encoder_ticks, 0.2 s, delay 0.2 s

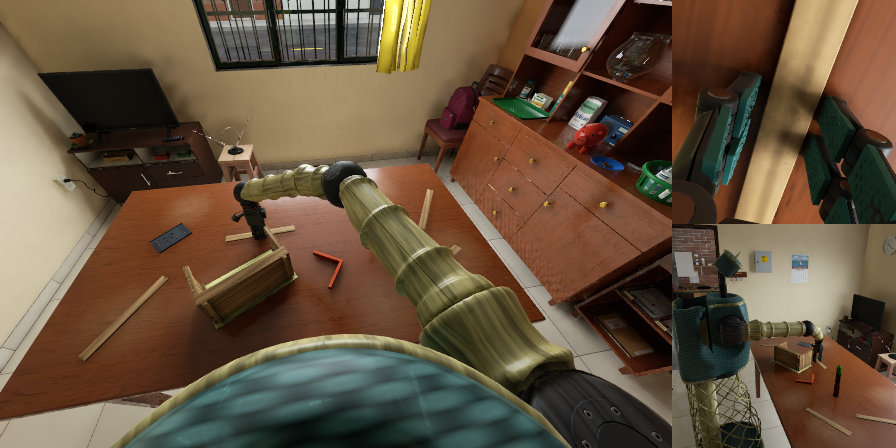R joints 85 -8 56 48 -70 -62 -39, 864 204 18, 0 0 -100, 100 4 0, 44. Torso joints 738. Base. Head -10 48. Camera 127 -14 825, 66 -12 -74, -18 -98 0
3017,1954,2680,2597,1254,1341,1602,44,738,0,0,2048,1932,2591

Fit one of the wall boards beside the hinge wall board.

3020,1956,2678,2601,1256,1342,1603,34,738,0,0,2048,1932,2591
